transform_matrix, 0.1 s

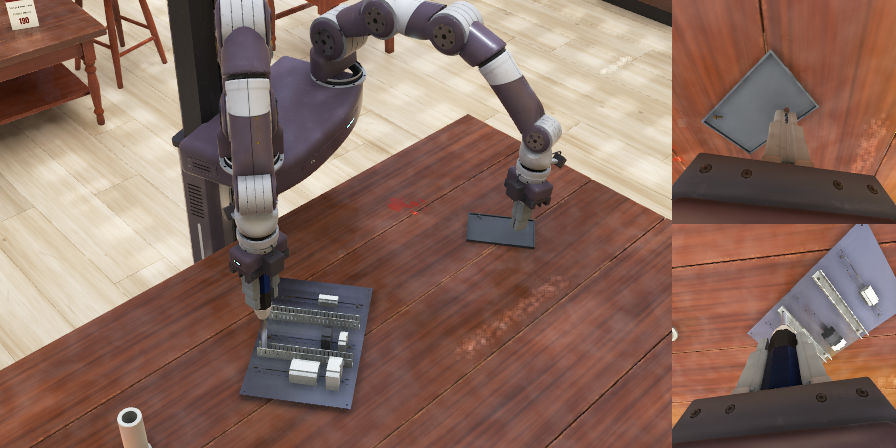R 249 -465 163, 0 0 -100, 26 97 0, 33. L 556 86 45, -4 -7 -100, 83 -56 1, 2. Base. Camera 860 -1362 1218, -35 68 -64, 89 46 1
right matrix: -0.967 0.256 -0.001 0.249 0.256 0.967 -0.003 -0.465 0.000 -0.003 -1.000 0.163; gripper: 0.033
left matrix: 0.563 0.826 -0.040 0.556 0.823 -0.564 -0.070 0.086 -0.081 0.007 -0.997 0.045; gripper: 0.002
base: 0.000 0.000 0.000

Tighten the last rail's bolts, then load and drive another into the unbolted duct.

right matrix: -0.966 0.257 0.000 0.249 0.257 0.966 -0.004 -0.464 -0.001 -0.004 -1.000 0.160; gripper: 0.000
left matrix: 0.563 0.826 -0.040 0.556 0.823 -0.564 -0.071 0.086 -0.081 0.007 -0.997 0.045; gripper: 0.000
base: 0.000 0.000 0.001
